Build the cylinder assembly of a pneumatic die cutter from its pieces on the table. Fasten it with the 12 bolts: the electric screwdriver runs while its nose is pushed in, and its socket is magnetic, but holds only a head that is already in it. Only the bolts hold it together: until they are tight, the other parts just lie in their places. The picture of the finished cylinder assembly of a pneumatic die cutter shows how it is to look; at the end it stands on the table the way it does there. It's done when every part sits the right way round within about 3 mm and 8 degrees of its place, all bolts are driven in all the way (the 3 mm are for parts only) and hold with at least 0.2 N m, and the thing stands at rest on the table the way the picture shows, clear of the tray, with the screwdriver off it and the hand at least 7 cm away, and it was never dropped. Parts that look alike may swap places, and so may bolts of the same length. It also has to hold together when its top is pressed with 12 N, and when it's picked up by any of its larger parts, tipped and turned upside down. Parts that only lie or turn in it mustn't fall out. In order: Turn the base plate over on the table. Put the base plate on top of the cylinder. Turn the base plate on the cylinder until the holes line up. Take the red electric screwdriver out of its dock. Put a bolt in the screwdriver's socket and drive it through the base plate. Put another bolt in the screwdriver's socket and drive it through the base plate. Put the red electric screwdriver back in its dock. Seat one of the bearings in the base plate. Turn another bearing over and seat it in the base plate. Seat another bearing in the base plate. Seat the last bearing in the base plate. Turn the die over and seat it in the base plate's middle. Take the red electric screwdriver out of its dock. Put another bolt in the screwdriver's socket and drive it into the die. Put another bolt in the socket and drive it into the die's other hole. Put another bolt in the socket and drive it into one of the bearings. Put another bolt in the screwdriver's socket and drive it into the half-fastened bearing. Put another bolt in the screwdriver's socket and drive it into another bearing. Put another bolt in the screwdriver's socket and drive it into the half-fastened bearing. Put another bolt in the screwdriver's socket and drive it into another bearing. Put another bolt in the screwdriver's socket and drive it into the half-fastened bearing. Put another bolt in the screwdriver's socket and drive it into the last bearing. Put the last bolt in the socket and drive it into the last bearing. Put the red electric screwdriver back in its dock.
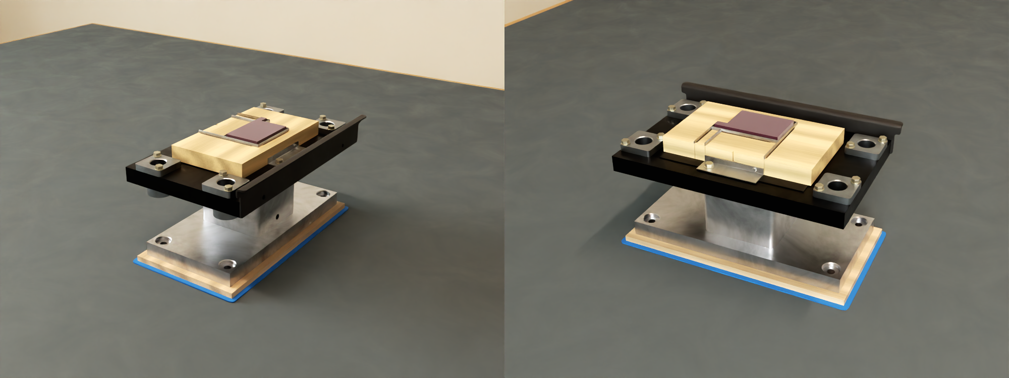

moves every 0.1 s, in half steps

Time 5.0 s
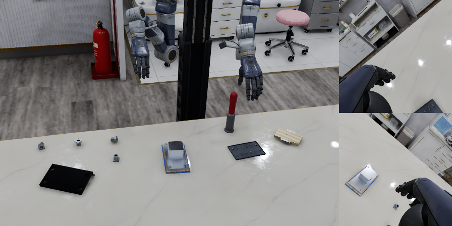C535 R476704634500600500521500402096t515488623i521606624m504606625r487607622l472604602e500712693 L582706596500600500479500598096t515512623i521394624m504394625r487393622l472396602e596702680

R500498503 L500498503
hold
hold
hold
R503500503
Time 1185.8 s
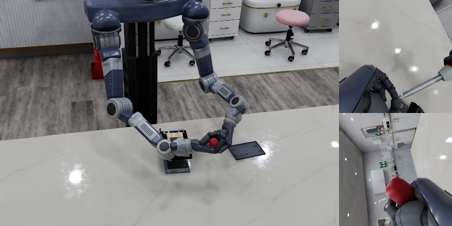C535 R556720545567436538571541443000t535562603i520535571m506536568r491532563l478531560e450733598 L547761570410521463459433562000t517460606i519448608m507455563r490457556l478458551e556746679

L496494496
L497496497
Ri502510484 L497496497
L499496499
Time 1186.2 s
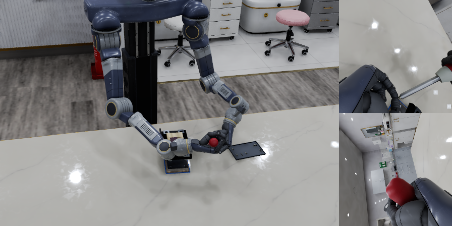C535 R556720544567436538571541443000t535562603i520535571m506536568r491532563l478531560e450733598 L547760568410521463459433562000t517460606i519448608m507455563r490457556l478458551e556745679

hold
hold
R497496503
hold
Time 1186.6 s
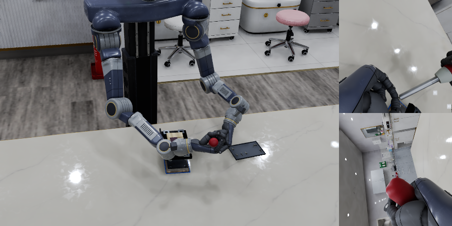C535 R556720545567436538571541443000t535562603i520535571m506536568r491532563l478531560e450733598 L547760568410521463459433562000t517460606i519448608m507455563r490457556l478458551e557745678

Rm499509488
hold
Rl501509489
Lt502484491
hold
Rm500509488
hold
hold
hold
Rm501509488
Rl500509489
hold
hold
hold
Rr499511491
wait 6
Rm500509489
hold
hold
hold
hold
hold
Rr498512492
hold
hold
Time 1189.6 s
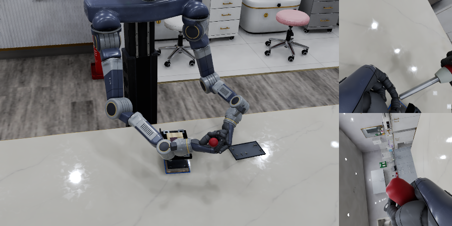C535 R556720545567436538571541443000t535562603i520535571m505536568r490532563l478531560e450733598 L547760568410521463459433562000t517459606i519448608m507455563r490457556l478458551e557745678

hold
hold
hold
Rm499509488r499512492
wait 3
Rm500509488
Lt502485491
hold
L497500503t502490495i503512492
Rm501509488 Lt500498499i500503498
Rr499511491 Lt500501500i500499500
Lt500503500i500497500
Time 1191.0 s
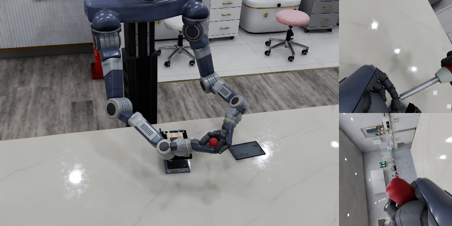C535 R556720545567436538571541443000t535562603i520535571m506536568r491532563l478531560e450733598 L547760568410521463459433562000t517460607i519447608m507455563r490457556l478458551e557745679

Lt500504500i500496500
L499498501t500506500i499493500m500500501r500500501l500500501
Lt500505500i499493500m500501505r500500503l501502503
Lt500504500m500501506r500501503l500501503
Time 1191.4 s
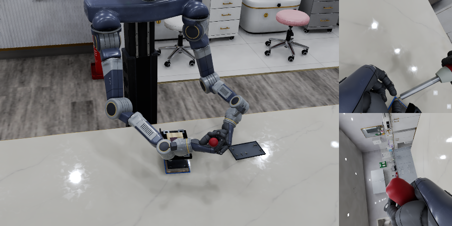C535 R556720545567436538571541443000t535562603i520535571m506536568r491532563l478531560e450733598 L547760568410521463459433562004t517466606i518439608m507456566r490458558l478459553e557745679

Lm499500506r500502506l501502505
Lm499500506r500501504l500501503
Rr500512492 Lm500500505r500500504l500500503
Lm500500502r500500502l500500502
R499496501 Lm500500502r500500502l501501502
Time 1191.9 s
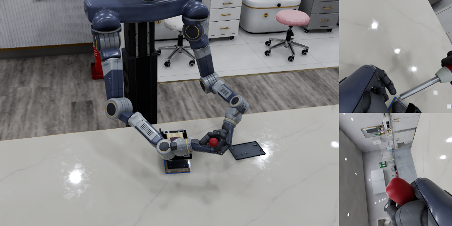C535 R556720545567436538571541443000t535562603i520535571m506536568r491532563l478531560e450733598 L547760568410521463459433562006t517468606i518438608m506456573r490459564l478460558e557745679

R499494499m500509488 Lr500500502l500500501
R497490497i502510483 Lr500500502l500500501
R497486497499498501500r499512492 L500500506r500501501l500500501
R496482504497496506500 L500502508
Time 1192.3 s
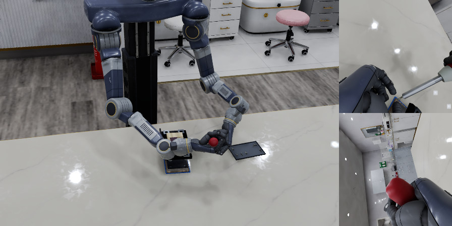C535 R556719544567437539572541444000t535562603i520535571m506536568r491532563l478531560e450732597 L547760569410521463459433562006t517468607i518438608m506456574r490459566l478461559e556745679

R490476524494492508500 L499504513497504497500
R484474547490486513500r498511492 L497504517492510491500
R483472568489482517500e452504494 L496500518486518483500
R486470582486478520500 L497494520480524474500
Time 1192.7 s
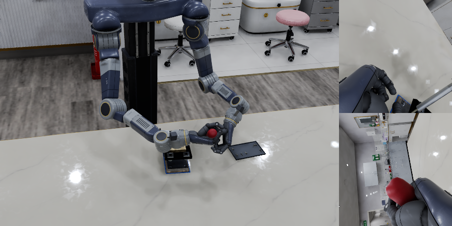C535 R554714553568445549573545448000t535562603i520535571m506536568r491532563l478531560e442733597 L547761572409525468459440569006t517468607i518438608m506456574r490460566l479461559e555746680

R484468589484476521500 L497488520476530470500
R481464592483474523500e456486482 L496486518473532467500
R479466592480474520500 L494484520472534466500
R474474590480476514500e466484486 L493482521470536465500
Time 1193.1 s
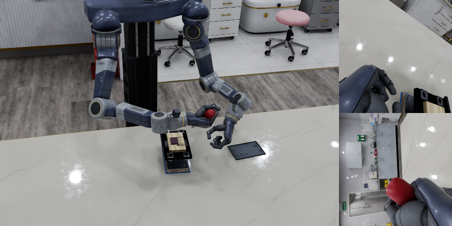C535 R550708573565463566574550456000t535562603i519535571m506536568r491532563l478531560e433732594 L547759576411542483466464587006t517468607i518438608m506456574r490460566l479461559e556746681

R466484585479478504500m499509488 L493482521470538465500
R456494581475480491500 L493482521470538465500
R447502578472482480500e476532544 L493484524470536465500e517496506
R442508578469482472500 L491484525470536465500
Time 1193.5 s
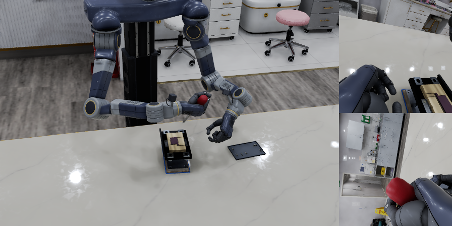C535 R541707591553473580582539459000t535562603i519535571m505536568r491532563l478531560e426735600 L546757581422563494487492599006t517468607i518438608m506456574r490460566l479461559e559745681

R438512579468482467500r499511491 L491482525470536465500
R438514576470482467500m500509488e487536569 L491482525470538465500
R440512573472484469500 L493484524470536465500
R445514569472484472500 L490486524470536465500
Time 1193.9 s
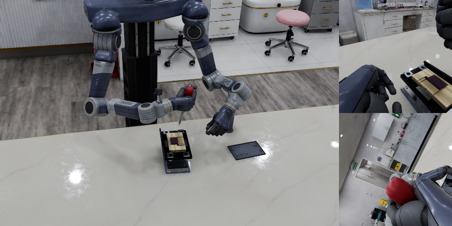C535 R527711608538482591593510463000t535562603i519535571m505536568r491532563l478531560e423743616 L545754587441581497515515598006t517468607i518438608m506456574r490460566l479461559e560744683

R455518556476486476500 L489486523472536466500
R467520541483490483500m501509489 L489486523473534467500
R483522525490494490500r499512492 L489484523470534467500
R493520513494496494500 L489486525470536467500
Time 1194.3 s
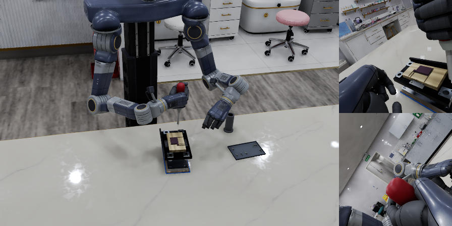C535 R520715618530489595595493469000t535562603i520535571m506536568r491532563l478531560e425747627 L544751591462592491545528585006t517468607i518438608m506456574r490460566l479461559e560744684

R497516506 L490488524475532469500e503498511
R497510503 L490490521479526473500
R499504501 L496492516484520482500
L499494510492512489500
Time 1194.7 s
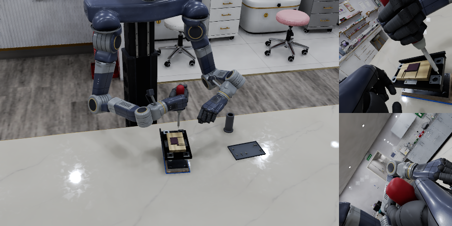C535 R520718618529489595595492471000t535562603i520535571m506536568r491532563l478531560e425747628 L543749595478596481567529569006t517468607i518438608m506456574r490460566l479461559e560744686

hold
R499498501497500500500 L499500501499502499500
hold
hold
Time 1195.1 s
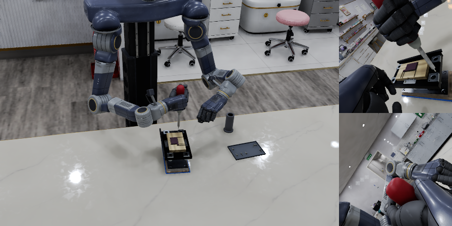C535 R520718618529490595595492471000t535562603i520535571m506536568r491532563l478531560e425747628 L543749595479596480569529566006t517468607i518438608m506456574r490460566l479461559e560744686

Rm500509488
hold
Ri503510484
hold
hold
hold
hold
hold
Ri502510484
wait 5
